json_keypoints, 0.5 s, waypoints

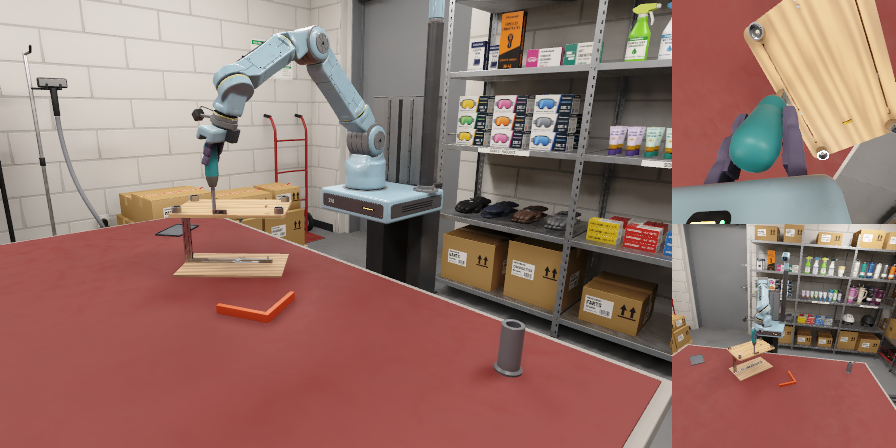R 677 37 321, 17 -30 -94, -87 -49 0, 34. Base. Camera 1227 1086 450, -66 -70 -26, -73 68 1
{"arm": {"points": [656.4, 73.6, 433.3, 700.3, 50.7, 320.7, 653.1, 24.2, 320.7]}, "base": [0.0, 0.0, 0.000]}

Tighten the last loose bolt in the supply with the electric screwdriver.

{"arm": {"points": [656.3, 71.8, 428.3, 685.6, 42.4, 315.2, 668.2, 32.5, 315.0]}, "base": [-0.1, 0.3, -0.001]}
